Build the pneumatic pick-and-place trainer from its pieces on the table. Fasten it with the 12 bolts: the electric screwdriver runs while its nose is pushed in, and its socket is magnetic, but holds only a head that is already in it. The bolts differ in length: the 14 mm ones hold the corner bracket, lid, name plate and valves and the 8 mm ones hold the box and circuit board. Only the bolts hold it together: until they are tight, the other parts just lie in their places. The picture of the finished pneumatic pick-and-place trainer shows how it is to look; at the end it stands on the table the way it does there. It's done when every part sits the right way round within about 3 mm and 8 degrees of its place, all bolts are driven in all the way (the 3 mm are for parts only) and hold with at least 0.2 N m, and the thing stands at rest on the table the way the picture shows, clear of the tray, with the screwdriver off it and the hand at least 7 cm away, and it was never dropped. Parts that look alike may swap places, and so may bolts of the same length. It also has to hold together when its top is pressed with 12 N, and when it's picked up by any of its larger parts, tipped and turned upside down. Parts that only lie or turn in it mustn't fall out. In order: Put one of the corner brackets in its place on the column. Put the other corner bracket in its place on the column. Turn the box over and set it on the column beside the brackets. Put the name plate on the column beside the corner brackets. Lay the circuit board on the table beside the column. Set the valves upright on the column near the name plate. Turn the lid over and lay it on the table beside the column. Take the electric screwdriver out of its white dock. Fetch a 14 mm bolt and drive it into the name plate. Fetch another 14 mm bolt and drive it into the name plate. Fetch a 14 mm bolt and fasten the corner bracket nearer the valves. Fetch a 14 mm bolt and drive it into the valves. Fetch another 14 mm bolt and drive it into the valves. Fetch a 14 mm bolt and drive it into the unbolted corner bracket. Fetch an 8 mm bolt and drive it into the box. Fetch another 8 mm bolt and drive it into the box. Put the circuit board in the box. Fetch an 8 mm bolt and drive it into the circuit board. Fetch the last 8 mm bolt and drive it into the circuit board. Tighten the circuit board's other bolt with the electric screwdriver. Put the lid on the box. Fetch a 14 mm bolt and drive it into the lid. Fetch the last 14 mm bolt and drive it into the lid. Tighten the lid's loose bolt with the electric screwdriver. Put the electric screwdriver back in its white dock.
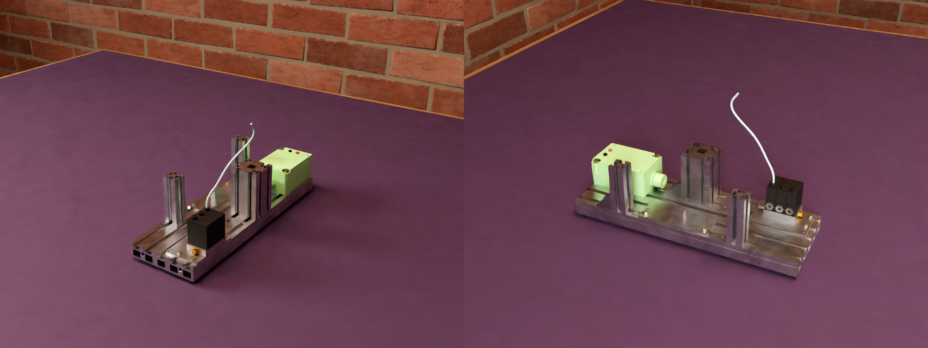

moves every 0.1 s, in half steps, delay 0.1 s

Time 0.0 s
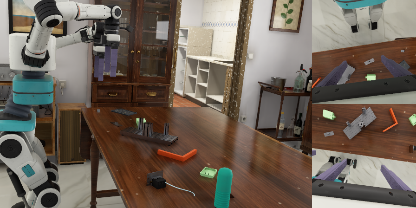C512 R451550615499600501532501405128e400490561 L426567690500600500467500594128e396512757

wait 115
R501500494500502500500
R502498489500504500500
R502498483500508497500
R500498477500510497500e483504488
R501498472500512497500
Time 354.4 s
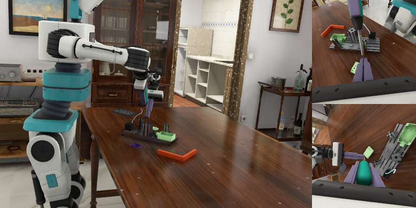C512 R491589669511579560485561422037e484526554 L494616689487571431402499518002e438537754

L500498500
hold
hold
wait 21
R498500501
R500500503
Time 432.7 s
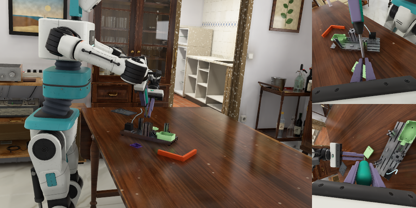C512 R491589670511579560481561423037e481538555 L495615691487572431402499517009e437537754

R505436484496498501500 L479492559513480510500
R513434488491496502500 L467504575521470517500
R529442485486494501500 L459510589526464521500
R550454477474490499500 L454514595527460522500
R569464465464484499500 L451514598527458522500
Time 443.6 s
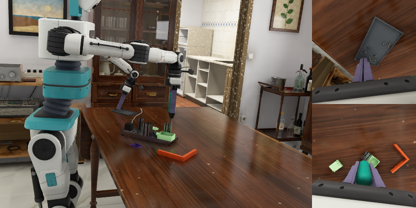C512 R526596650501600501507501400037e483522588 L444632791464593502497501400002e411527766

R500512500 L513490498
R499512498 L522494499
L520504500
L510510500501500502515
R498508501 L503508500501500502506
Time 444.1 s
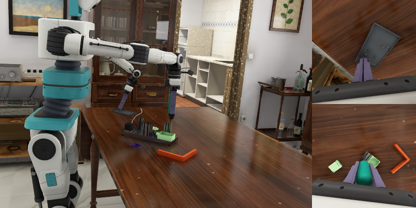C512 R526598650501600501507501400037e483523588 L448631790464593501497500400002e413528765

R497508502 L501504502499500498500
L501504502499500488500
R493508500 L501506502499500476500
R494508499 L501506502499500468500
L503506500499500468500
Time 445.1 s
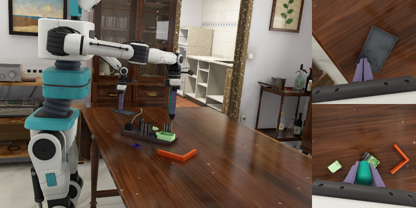C512 R527598649502600501507501400037e483523588 L448633791500600500496500400002e396518767

R495508504
R494508505
R494510502
hold
L502504499
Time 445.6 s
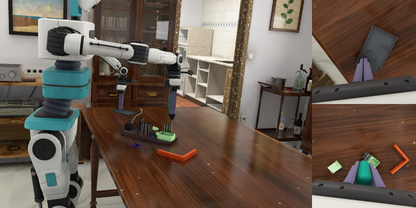C512 R527598650503600500507500400037e483523588 L448633791499600500496500400002e396518767

L502496499
R496510501 L502486496
L508482484496506498500
L517484467494514495500
L527488447488524491500
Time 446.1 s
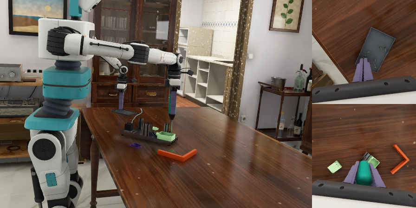C512 R527598650502600500507500400037e483523588 L449630789500600499494499400002e394517767

L535490431484532489500
L541492419483538488500
L545492411482540486500
L545490408482542486500
L544488406482542486500
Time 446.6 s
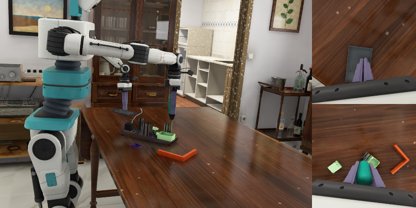C512 R527598650502600501507500400037e483523588 L459627770508598484464488408002e394517767

L544488406481542485500
L545488408481542485500
L545488408480542487500
L543488407480540487500
L541488409482540486500
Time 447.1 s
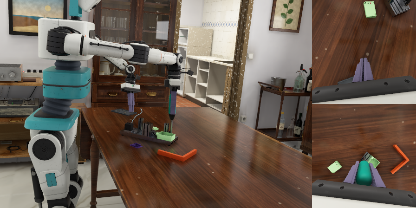C512 R527598649502600500507500400037e483523588 L471624744510593464428481433002e401521767

L540488407482542486500e548522494
L543486407481542485500
L544486409481542485500
L538488408482542486500
L538486408482540486500
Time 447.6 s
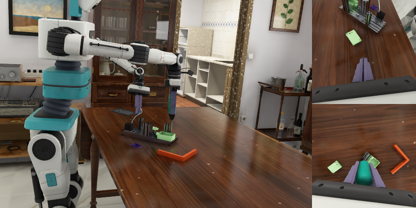C512 R527598650502600501507500400037e483523588 L482620719504583445406484470002e414528765

L538488411482540486500
L536490415482538486500
L530492427486532488500
L524492442490526490500
L517494462492518493500
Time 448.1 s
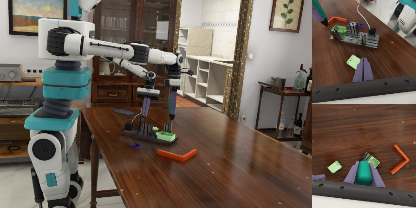C512 R527598649502600501507500400037e483523588 L492617695491574433400495507002e431537757

L511496479495510496500
L507498490498506497500
Le508494497
L501502502500500500500
hold
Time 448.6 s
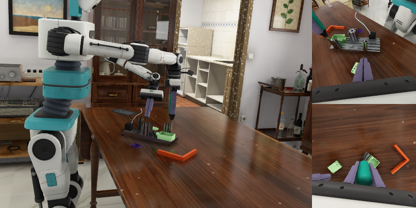C512 R527598649502600501507500400037e483523588 L494616689487571431402499518002e437539754

hold
L500500500
R494508502
R494504502
R494500502
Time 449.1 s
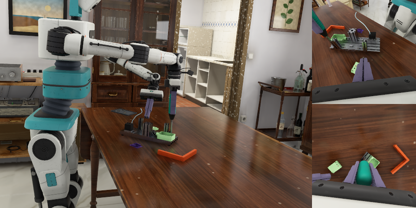C512 R527598650502600501507500400037e483523588 L494616689487571431402499518002e437539754

hold
hold
hold
hold
hold
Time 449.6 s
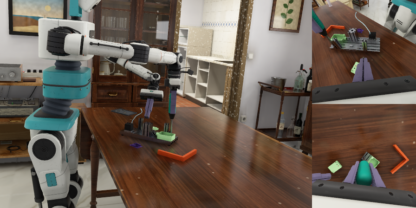C512 R527597650502600500507500400037e483523588 L494616689487571431402499518002e437539754

hold
hold
hold
R494502502
R494498502
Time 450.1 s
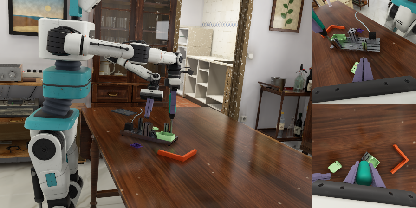C512 R527597650502600500507500400037e483523588 L494616689487571431402499518002e437539754

R496496501
hold
hold
hold
hold
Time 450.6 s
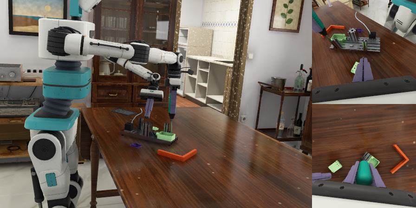C512 R527597649502600501507501400037e483523588 L494616689487571431402499518002e437539754

hold
hold
R497498502
hold
R497492502
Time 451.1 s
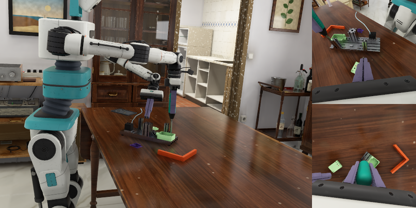C512 R527597650502600501507500400037e483522588 L494616689487571431402499518002e437539754

R497484502
R498480501
R498480501
hold
R502494499
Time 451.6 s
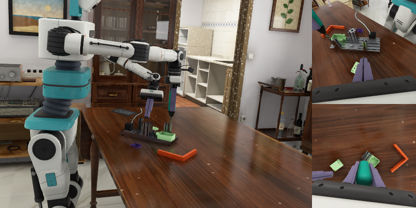C512 R526593650501600501507501400037e483521588 L494616689487571431402499518002e437539754

hold
hold
hold
hold
hold
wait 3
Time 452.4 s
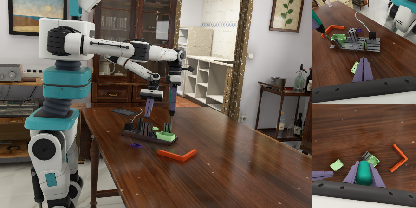C512 R527593650501600501507501400037e483521588 L494616689487571431402499518002e437539754

hold
hold
hold
hold
hold
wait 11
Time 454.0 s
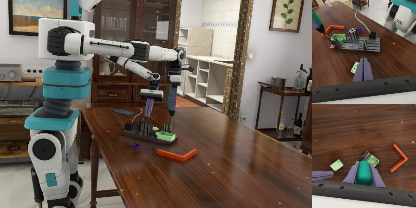C512 R527593650501600501507501400037e483521588 L494616689487571431402499518002e437539754

hold
hold
hold
hold
hold
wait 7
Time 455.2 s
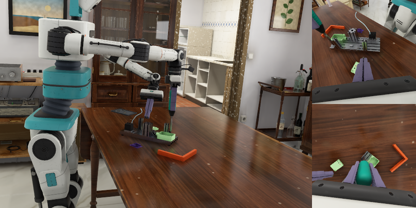C512 R527593650501600501507501400037e483521588 L494616689487571431402499518002e437539754

hold
hold
hold
hold
hold
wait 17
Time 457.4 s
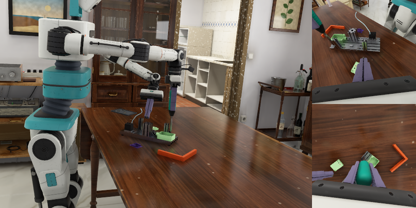C512 R527593650501600501507501400037e483521588 L494616689487571431402499518002e437539754

hold
hold
hold
hold
hold
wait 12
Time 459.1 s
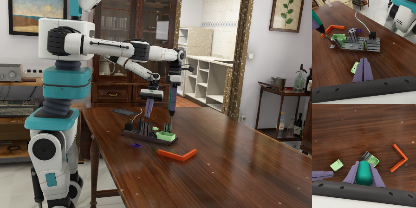C512 R527593650501600501507501400037e483521588 L494616689487571431402499518002e437539754

R500488500
R500476500
R497456500
R496434501500498500500
R491422502500494500500
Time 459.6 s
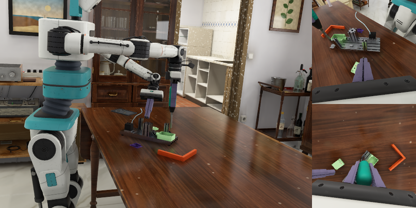C512 R526584650501600501508501400037e484516587 L494616689487571431402499518002e437539754

R486422501500488500500
R470436503498478501500
R452450506498464501500
R434468510500452500500
R424480510500444500500
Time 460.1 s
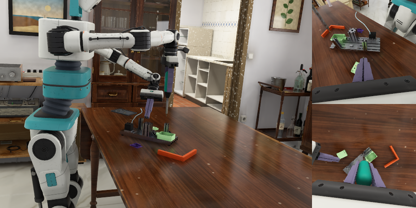C512 R518570651501600501530501404037e484509584 L494616689487571431402499518002e437539754

R419490509500440503500
R419496509500440503500
R417500510498440501500
R417498510500440500500
R418496512501438502500
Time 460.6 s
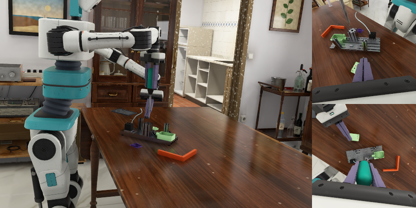C512 R496568654500600501577500436037e485508579 L494616689487571431402499518002e437539754

R420498511500438503500
R418504512498440501500
R418508512500442500500
R430520510500450500500
R445534507498460501500
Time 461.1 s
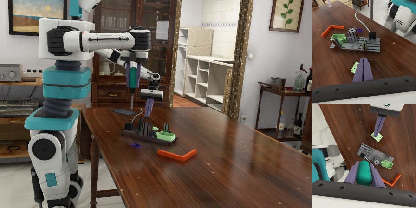C512 R472571657500600501600500492037e484510582 L494616689487571431402499518002e437539754

R464552505500472503500
R480566503501484502500
R490572500500492500500
R494572499
R497554500
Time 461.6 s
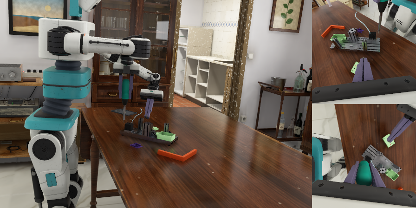C512 R466587658499600500600501507037e484517584 L494616689487571431402499518002e437539754

R498532501
R500514500
hold
hold
hold
hold
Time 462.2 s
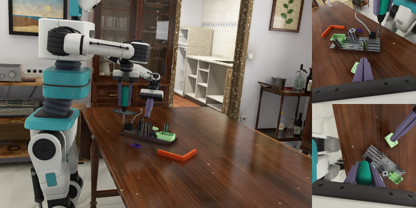C512 R466594658499600500600501507037e484522584 L494616689487571431402499518002e437539754

hold
hold
hold
hold
hold
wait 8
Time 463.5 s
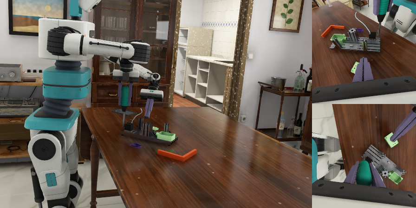C512 R466594658499600500600501507037e484522584 L494616689487571431402499518002e437539754

R500500500
R498504501
R498508501
R498510501
R498508501
R500506500
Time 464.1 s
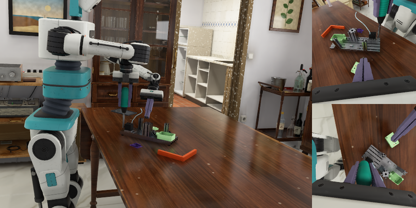C512 R466596658499600500600501507037e484523585 L494616689487571431402499518002e437539754

R500504500
hold
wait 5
R500500500
R498504501
R498508501
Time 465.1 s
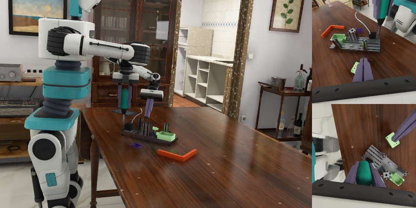C512 R466597658499600500600501507037e484523585 L494616689487571431402499518002e437539754

R500512500
R500510500
hold
R498506501
hold
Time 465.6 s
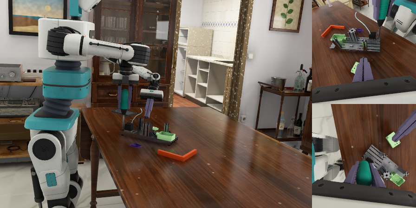C512 R466598658499600500600501507037e484524585 L494616689487571431402499518002e437539754

R498506501
hold
R499506498
hold
R502508499
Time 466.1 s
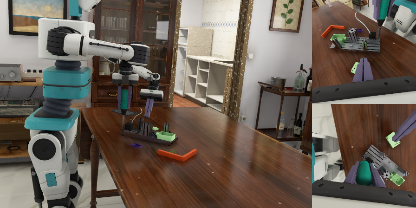C512 R466598658499600500600501507037e484524585 L494616689487571431402499518002e437539754

hold
hold
R501506502
hold
R500506503
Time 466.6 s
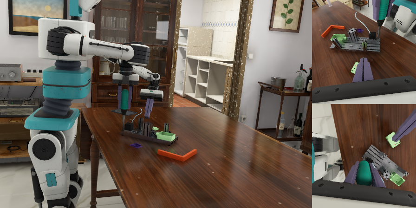C512 R466598658499600500600501507037e484524585 L494616689487571431402499518002e437539754

hold
R498506504
R498508501
hold
hold
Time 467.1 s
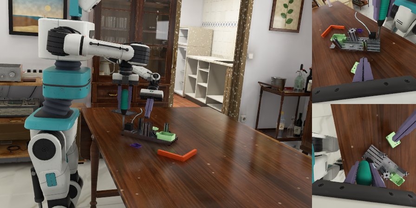C512 R466598658500600499600501507037e483524586 L494616689487571431402499518002e437539754

hold
hold
hold
hold
hold
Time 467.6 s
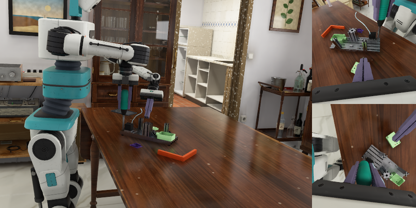C512 R466598658499600499600501507037e484524585 L494616689487571431402499518002e437539754

hold
hold
hold
R498502501
R498496501
